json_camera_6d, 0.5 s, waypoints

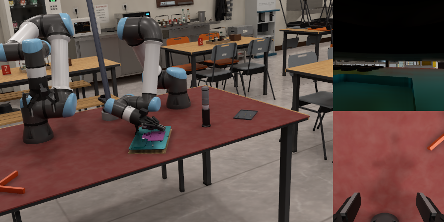R -517 1 1582, 6 95 30, -86 20 -47, 81. L -31 79 1820, 89 38 -24, 36 -29 89, 6. Camera 1427, -6 -95 -30
{"right": {"position": [-0.517, 0.001, 1.582], "rotation": [0.506, 0.231, -0.831, -0.861, 0.197, -0.469], "gripper": 0.081}, "left": {"position": [-0.031, 0.079, 1.820], "rotation": [-0.262, 0.881, 0.394, 0.363, -0.289, 0.886], "gripper": 0.006}}

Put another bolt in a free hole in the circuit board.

{"right": {"position": [-0.518, 0.001, 1.582], "rotation": [0.506, 0.231, -0.831, -0.861, 0.197, -0.469], "gripper": 0.081}, "left": {"position": [-0.032, 0.078, 1.821], "rotation": [-0.262, 0.881, 0.394, 0.363, -0.289, 0.886], "gripper": 0.021}}
